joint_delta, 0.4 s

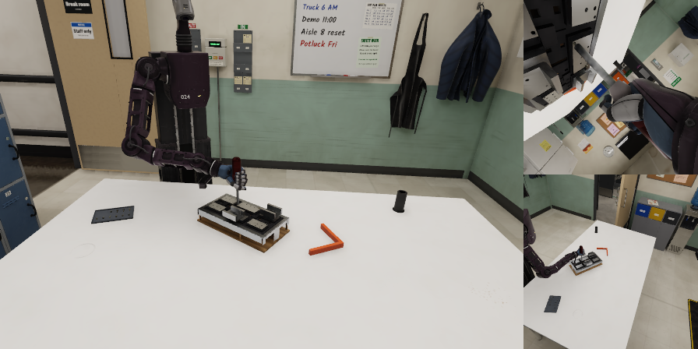R joints 24 22 -58 92 -9 -13 -55, 531 56 172, 99 13 -10, -15 96 -22, 0, tips 31 53 86, 16 28 62, 5 27 63, -7 23 60, -18 22 60. Torso joints 774. Base. Camera 1461 -366 671, -81 43 -41, 46 89 2

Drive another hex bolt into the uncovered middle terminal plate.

R501498498495501501501500t498510494i501510481m500510483r498512481l498512479 B500500500
